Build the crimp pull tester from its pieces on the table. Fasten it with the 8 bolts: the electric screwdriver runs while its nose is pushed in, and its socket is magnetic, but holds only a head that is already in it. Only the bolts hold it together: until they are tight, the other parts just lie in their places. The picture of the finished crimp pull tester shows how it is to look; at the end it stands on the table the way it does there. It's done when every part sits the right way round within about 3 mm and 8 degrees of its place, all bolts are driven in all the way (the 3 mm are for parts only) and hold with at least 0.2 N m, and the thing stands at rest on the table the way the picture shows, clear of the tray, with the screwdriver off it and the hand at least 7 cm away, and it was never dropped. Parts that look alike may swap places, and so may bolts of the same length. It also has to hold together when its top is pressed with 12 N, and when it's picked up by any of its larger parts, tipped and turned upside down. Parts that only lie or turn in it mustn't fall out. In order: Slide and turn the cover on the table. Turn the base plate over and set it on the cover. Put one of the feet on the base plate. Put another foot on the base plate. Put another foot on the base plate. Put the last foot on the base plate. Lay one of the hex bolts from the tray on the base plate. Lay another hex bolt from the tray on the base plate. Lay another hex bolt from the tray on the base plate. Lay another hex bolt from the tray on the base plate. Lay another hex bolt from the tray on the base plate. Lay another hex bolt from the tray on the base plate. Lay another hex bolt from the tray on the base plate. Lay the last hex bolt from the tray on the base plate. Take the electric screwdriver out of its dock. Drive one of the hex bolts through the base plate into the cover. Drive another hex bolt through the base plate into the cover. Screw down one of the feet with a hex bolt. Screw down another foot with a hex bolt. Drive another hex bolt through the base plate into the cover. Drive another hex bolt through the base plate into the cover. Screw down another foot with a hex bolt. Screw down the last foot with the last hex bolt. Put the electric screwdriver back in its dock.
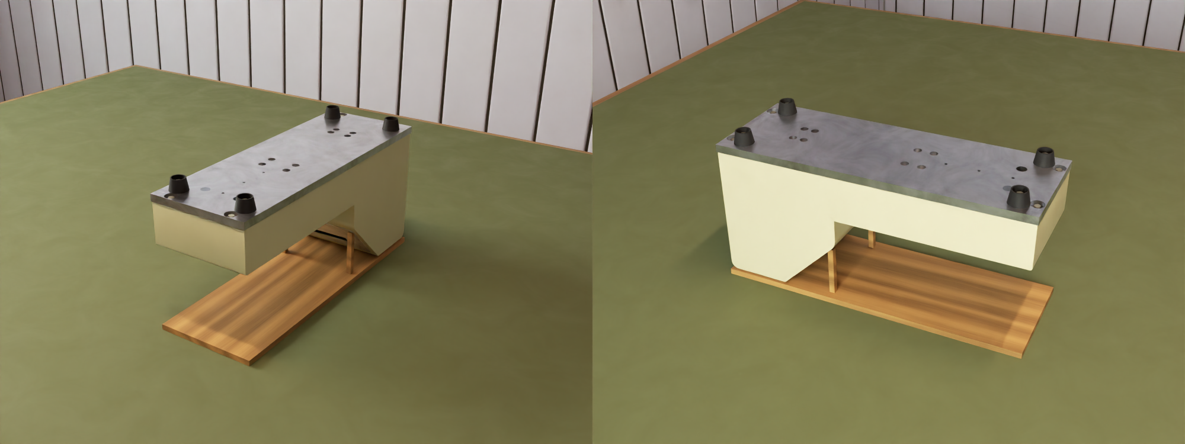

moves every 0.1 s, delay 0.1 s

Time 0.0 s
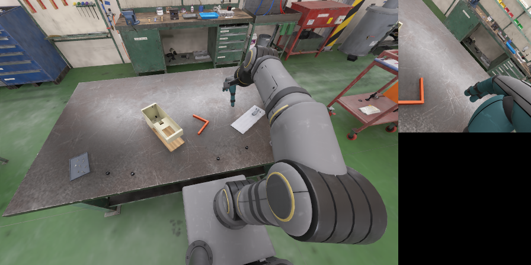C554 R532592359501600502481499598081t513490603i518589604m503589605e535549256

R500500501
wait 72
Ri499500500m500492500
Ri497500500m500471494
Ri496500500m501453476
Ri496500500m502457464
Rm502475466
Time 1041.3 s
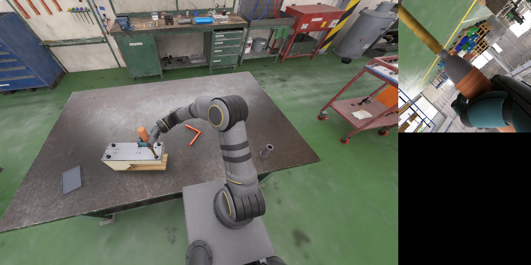C553 R431620328401507489511505401000t530555586i516530560m505529559e519564315

R501503500
R501503500
R500503500
hold
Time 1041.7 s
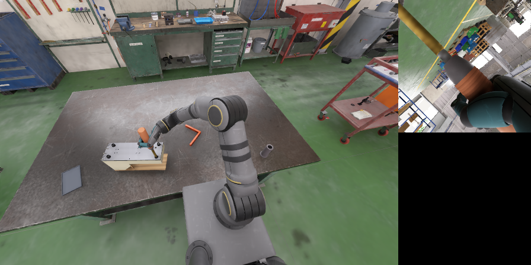C553 R431621328401507489511505401000t530555585i517530560m505529559e519565316

hold
hold
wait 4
R501502501
hold
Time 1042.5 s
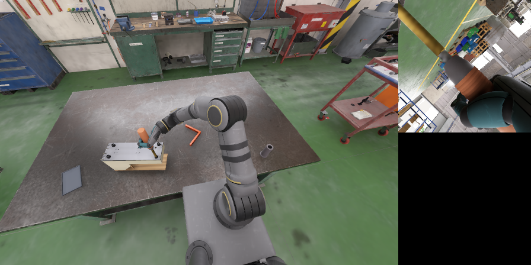C553 R431621328401508489511506401000t530555585i517530560m505529559e519565316

R501501501
hold
R501501500
R501502500
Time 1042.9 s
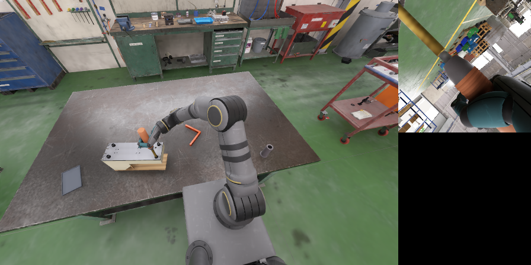C553 R431621328401508489511505401000t530555585i517530560m505529559e519565316

hold
hold
hold
hold
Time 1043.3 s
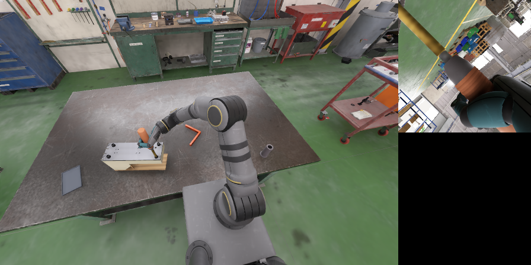C553 R431622328401508489511506401000t530555585i517530560m505529559e519565316

R502502500
hold
hold
Rm500510488
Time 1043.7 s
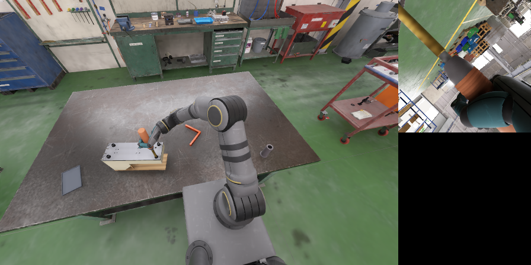C553 R431622328401508489511506401000t530555585i516530560m505529559e519565316

R501501501
hold
R501502501
hold
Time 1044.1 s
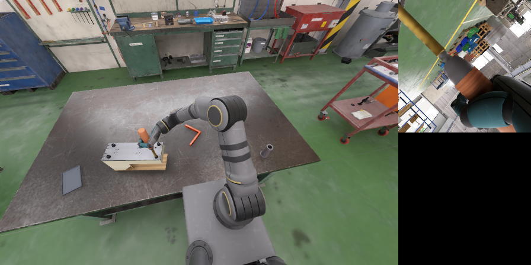C553 R431622328401508489511506401000t530555585i517530560m504529559e519565316

hold
hold
hold
hold
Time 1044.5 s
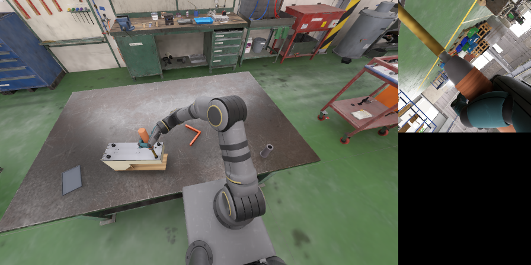C553 R431622328401508489511506401000t530555585i516530560m504529559e519565316

hold
hold
hold
R500502500t498504498
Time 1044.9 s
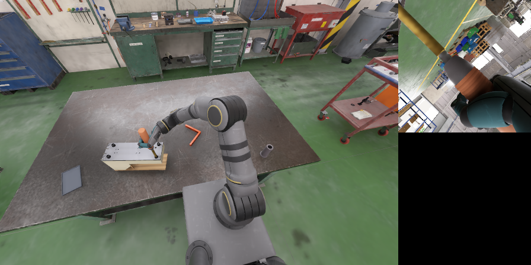C553 R431622328401508489511506401000t530555585i517530560m504529559e519565316

hold
hold
R501502501
hold
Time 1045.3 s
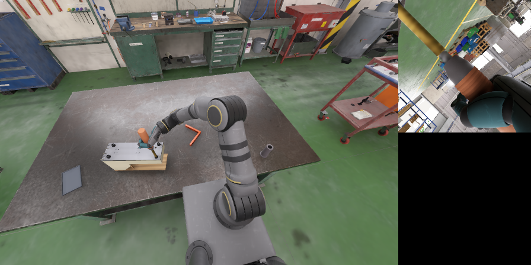C553 R431622328401508489511506401000t530555586i517530560m504529559e519565316

hold
R501502500
hold
R501503500
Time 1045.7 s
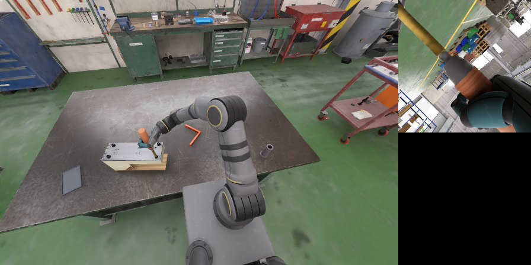C553 R431622328401508489511505401000t530555586i516530560m504529559e519565316

hold
R501502501
hold
hold
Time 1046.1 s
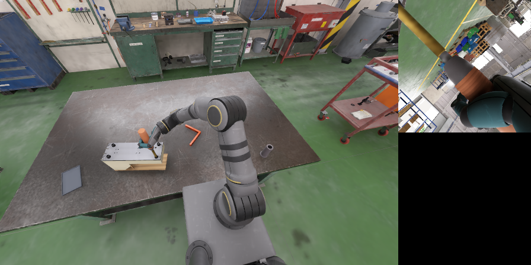C553 R431622328401508489511506401000t530555586i516530560m504529559e519565316

R501502500
hold
hold
hold
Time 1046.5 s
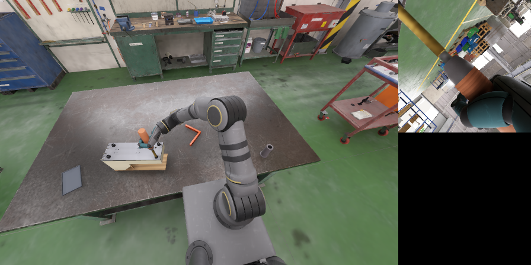C553 R431622328401508489511506401000t530555586i516530560m504529559e519565316

R501502501
hold
hold
R501502500
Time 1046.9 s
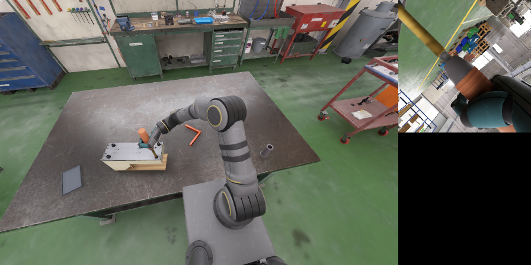C553 R431623328401508489511506401000t530555586i516530560m504529559e519565316

hold
R501502500
hold
hold
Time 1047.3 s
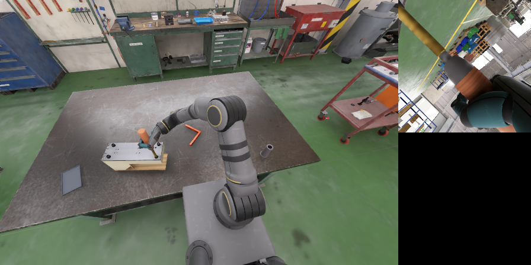C553 R431623328401508489511506401000t530555586i516530560m504529559e519565316

Rm501510488
R501502501
hold
hold
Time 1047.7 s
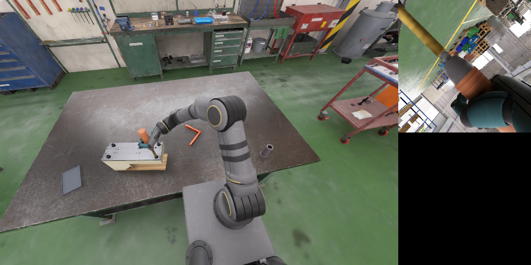C553 R431623328401508489511506401000t530555586i516530560m505529559e519565316

hold
hold
hold
R501502500
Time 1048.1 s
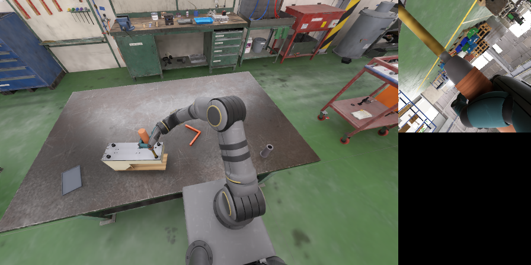C553 R431623328401508489512506401000t530555586i516530560m505529559e519566317

Rm500510488
hold
hold
Rt499504497
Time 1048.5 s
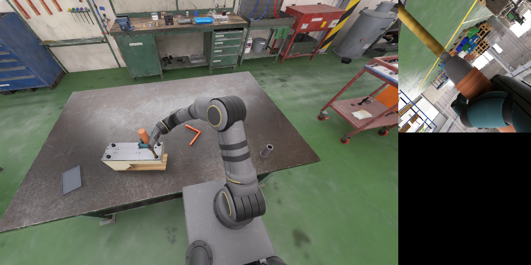C553 R431623328401508489511506401000t530555586i516530560m505529559e519566317

hold
hold
Ri502508485
hold
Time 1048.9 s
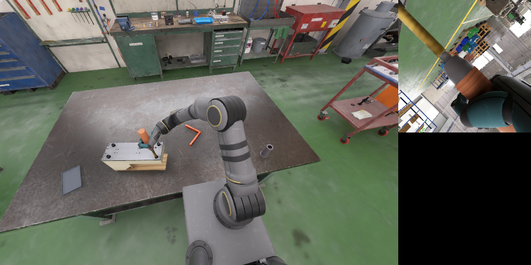C553 R431623328401508489511506401000t530555585i517530560m505529559e519566316

hold
hold
Rt498503498
Re504503505
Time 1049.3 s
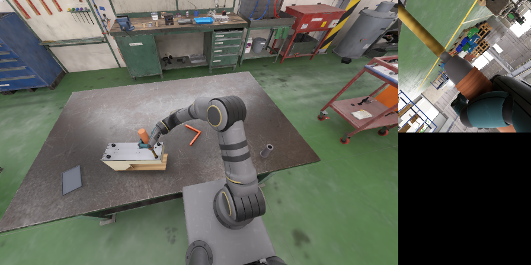C553 R431623328401508489511506401000t530555585i517530560m505529559e519566316

hold
R502497500
R502493500m500510487
R501486500
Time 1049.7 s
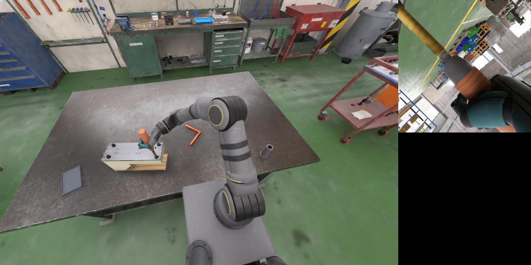C553 R431622328401508489511506401000t530555585i517530560m505529559e520566317

R501481501
R501478501t498503499i502508486
R501481500
R501488500
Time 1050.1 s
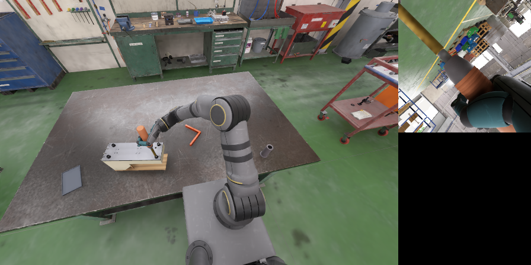C553 R431617328401507489511506401000t530555585i517530560m505529559e521564315

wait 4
Rm500510488
hold
hold
Ri501508486
Rt499504498
hold
hold
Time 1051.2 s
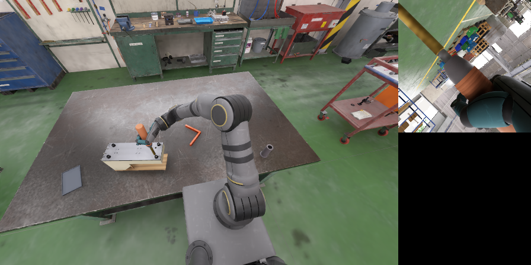C553 R431615328401507489511505401000t530555585i516530560m505529559e521563314

hold
hold
hold
hold
hold
Rt498504497
hold
hold
hold
hold
Ri502508486
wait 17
Rt498504498
hold
hold
hold
hold
hold
hold
hold
hold
hold
hold
hold
hold
Ri501509487
hold
hold
Rt499504498
hold
hold
hold
Ri502508486
hold
hold
hold
hold
hold
hold
hold
hold
hold
Rt498504498
hold
Rm500511489
B500503500
B500512500
R500499500m500510488 B500523500
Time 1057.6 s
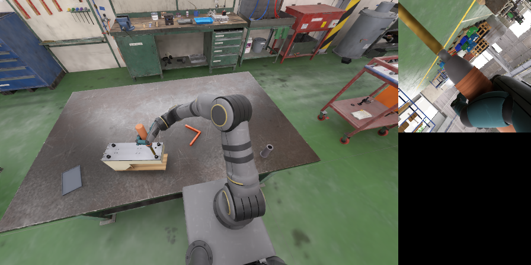C553 R431615328401507489511505401000t530555586i517530560m505529559e519563314

B499534500
B499544501
B499553501
B500560501
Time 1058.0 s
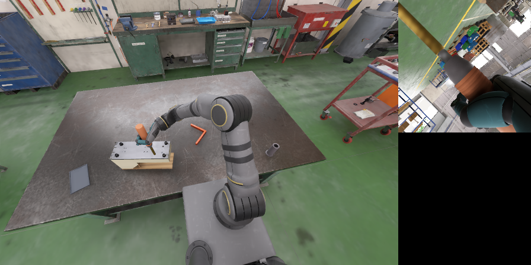C553 R433614329401507489511505401000t530555586i517530560m505529559e523562314

B499565500
R500499500 B499569500
B499571501
B499571501
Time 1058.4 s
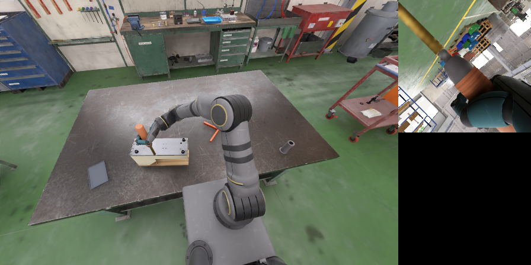C554 R423615322401507490511505401000t530555586i517530560m505529559e509562306

Rt498504497 B499569501
Rm500510487 B499566500
B499560501
Ri501508486 B499553501
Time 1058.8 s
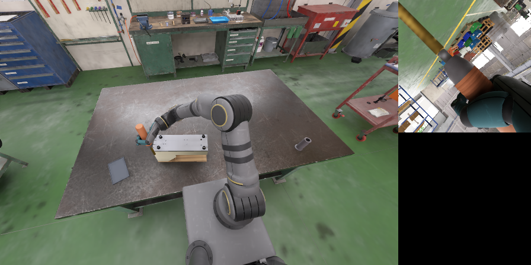C554 R430618328401507489511505401000t530555585i517530560m505529559e520565314

B500544500
B500534500
B500523500
B500511500
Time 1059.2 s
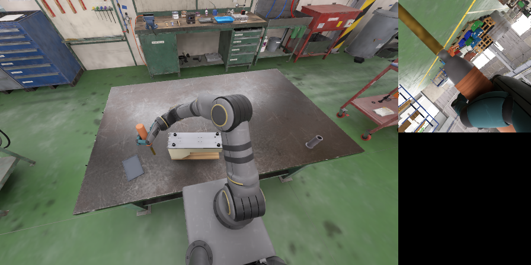C553 R427615329401507490511505401000t530555585i516530560m504529559e517562314

hold
hold
Rt498503499
hold
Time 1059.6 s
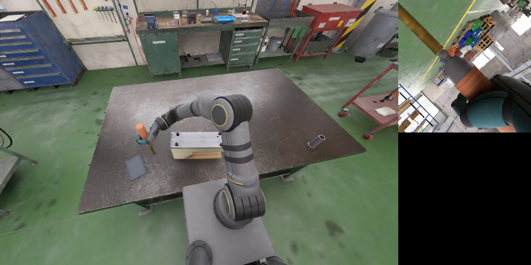C554 R432619330401507490510505401000t530555585i516530560m504529559e521566315

hold
Ri502508486
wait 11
Rt499503497
Ri502508485
hold
hold
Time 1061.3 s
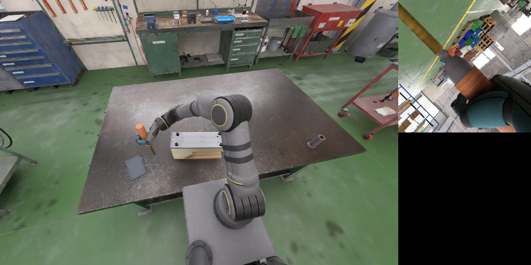C554 R431619329401507490511505401000t530555585i517530560m504529559e521566315

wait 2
R501499500
R501501498502498499500t498503499
R501505494505495498500
R502511489510490496500
R503516484515483494500
R504521480522476493500
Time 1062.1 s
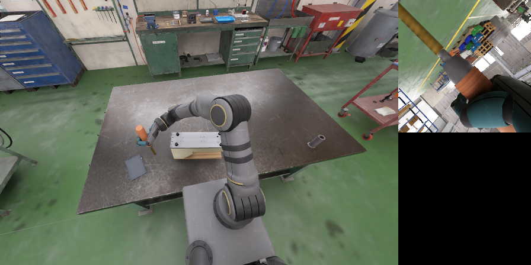C554 R431621328401509486515510402000t530555585i517530559m504529559e520567314

R506524479529469494500
R508526478537461496500i501508486
R511527479544451501500m501510488
R514528480551442509500t499504498
